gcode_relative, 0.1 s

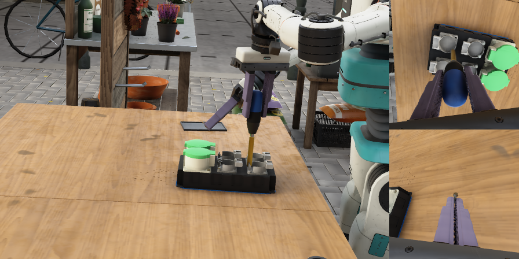R 497 -98 840, 63 44 -65, 12 -87 -47, 3. L 361 173 960, 6 -11 -99, 90 43 1, 36. Base. Camera 337 1789 1363, 10 -96 -27, -99 -12 6

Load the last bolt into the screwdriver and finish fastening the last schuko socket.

T1 G91 G1 X-4.8 Y10.3 Z-0.8 A-1.2 B-3.3 C1.7 S0.0
T2 G91 G1 X0.0 Y0.0 Z0.0 A0.0 B0.0 C0.0 S26.3
